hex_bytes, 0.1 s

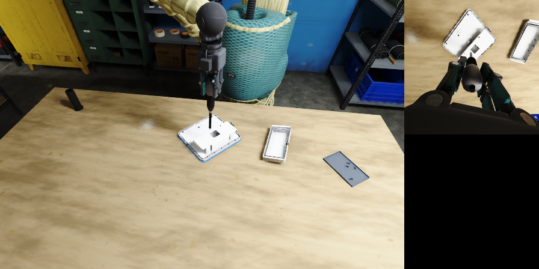R 29 461 649, 2 100 -5, 89 -3 -45, 32. Base. Camera 750, 0 73 68, 100 1 0

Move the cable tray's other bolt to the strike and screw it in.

88376F7FB80581E8D5FF9800800800
